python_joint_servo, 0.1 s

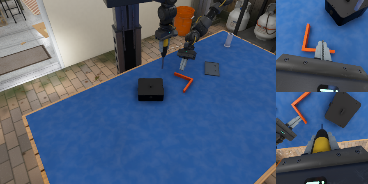R joints 98 -11 -111 92 -67 7 -7, 433 64 247, 0 0 -100, 34 -94 0, 36. L joints 48 52 -110 109 12 -24 -140, 440 199 74, 52 -53 -67, -82 -53 -22, 2. Torso joints 853. Base. Camera 1326 -391 873, -68 22 -70, 33 94 -2
right.servo_j([1.705, -0.200, -1.932, 1.608, -1.177, 0.115, -0.115])
right.gripper.move(0.036)
left.servo_j([0.832, 0.915, -1.912, 1.905, 0.218, -0.416, -2.441])
left.gripper.move(0.002)
torso.move(0.853)
base.move(0.000, 0.000, 0.000)

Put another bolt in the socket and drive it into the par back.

right.servo_j([1.707, -0.198, -1.930, 1.610, -1.179, 0.117, -0.114])
right.gripper.move(0.000)
left.servo_j([0.652, 0.803, -1.853, 1.827, 0.507, -0.301, -2.496])
left.gripper.move(0.000)
base.move(0.000, 0.000, 0.001)
